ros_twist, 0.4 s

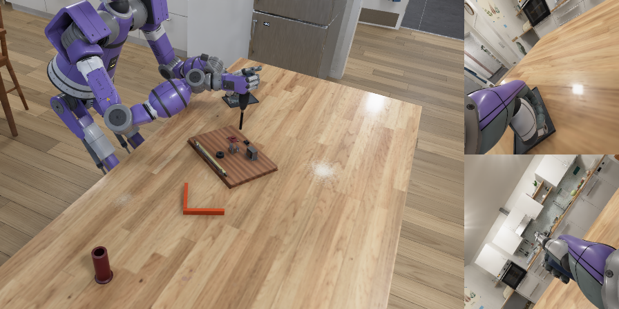R 660 19 1083, 51 85 8, 85 -52 4, 0, tips 66 95 80, 21 38 78, 5 35 75, -11 33 73. L 482 280 772, 3 6 -100, -67 -74 -6, 0, tips 17 -39 106, 19 -52 108, 6 -45 63, -10 -44 55. Base. Camera 1054 -1205 1717, -28 74 -62, 91 41 8

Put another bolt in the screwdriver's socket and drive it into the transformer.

right_twist: {linear: {x: -0.052, y: 0.151, z: 0.035}, angular: {x: -0.01, y: 0.02, z: 0.12}}
right_gripper: {position: 0.000}
right_thumb: {thumb_x: 0.000, thumb_y: 0.000, thumb_z: 0.000}
right_index: {index_x: 0.000, index_y: 0.000, index_z: 0.000}
right_middle: {middle_x: 0.000, middle_y: 0.000, middle_z: 0.000}
right_ring: {ring_x: 0.000, ring_y: 0.000, ring_z: 0.000}
left_twist: {linear: {x: 0.003, y: -0.003, z: 0.037}, angular: {x: 0.06, y: 0.29, z: -0.65}}
left_gripper: {position: 0.000}
left_thumb: {thumb_x: 0.000, thumb_y: 0.000, thumb_z: 0.000}
left_index: {index_x: 0.000, index_y: 0.000, index_z: 0.000}
left_middle: {middle_x: 0.000, middle_y: 0.000, middle_z: 0.000}
left_ring: {ring_x: 0.000, ring_y: 0.000, ring_z: 0.000}
cmd_vel: {linear: {x: 0.000, y: 0.000}, angular: {z: 0.000}}
